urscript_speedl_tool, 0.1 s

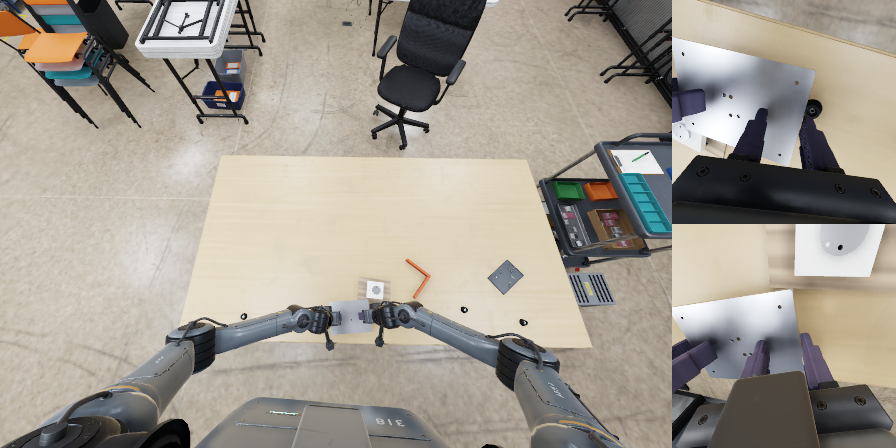R 128 1018 -18, -27 96 -1, 96 27 6, 41. L -9 1017 -26, 25 97 2, -97 25 -7, 41. Base. Camera 1088, 0 93 36, 100 0 0

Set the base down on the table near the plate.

speedl(in_tool([0.000, 0.000, 0.000, 0.00, 0.00, 0.00]), a=5) # right
rq_move(157) # right
speedl(in_tool([0.000, 0.000, 0.000, 0.00, 0.00, 0.00]), a=5) # left
rq_move(157) # left
set_base([-0.177, -0.113, -0.19])
